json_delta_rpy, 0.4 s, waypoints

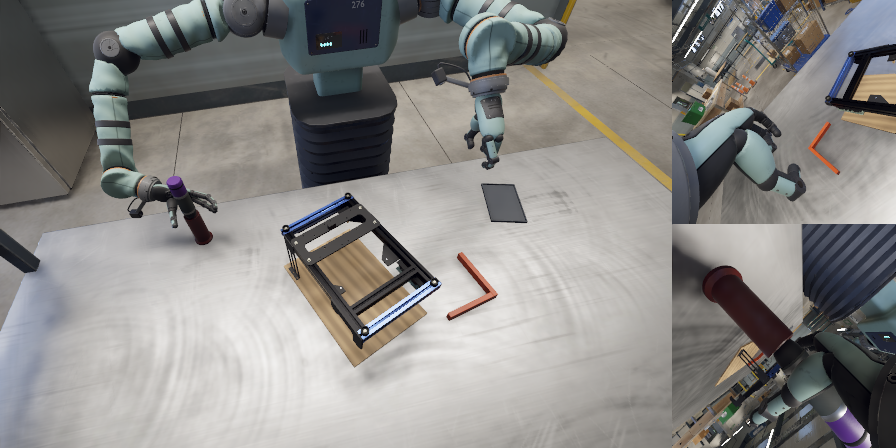R 388 -442 123, 86 47 -18, -50 84 -21, 81, tips 13 -11 103, 17 89 104, 3 89 105. L 539 160 305, 0 0 -100, -100 0 0, 29, tips 13 -10 91, 13 -68 91, 5 -36 62. Base. Camera 996 -194 744, -63 10 -77, 20 98 -4

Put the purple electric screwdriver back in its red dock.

{"right": {"position": {"x": -66.5, "y": -34.3, "z": 18.5}, "rotation": {"roll": 0.0, "pitch": 0.0, "yaw": 0.1}, "thumb": {"thumb_x": 0.0, "thumb_y": 0.1, "thumb_z": 0.0}, "index": {"index_x": -0.4, "index_y": -0.1, "index_z": 0.0}, "middle": {"middle_x": 0.1, "middle_y": -0.2, "middle_z": -0.1}}, "left": {"position": {"x": -0.3, "y": 0.1, "z": 0.2}, "rotation": {"roll": -0.1, "pitch": 0.0, "yaw": 0.0}, "thumb": {"thumb_x": -0.3, "thumb_y": -0.5, "thumb_z": -0.3}, "index": {"index_x": -0.2, "index_y": -0.1, "index_z": 0.0}, "middle": {"middle_x": 0.0, "middle_y": -0.1, "middle_z": 0.5}}}
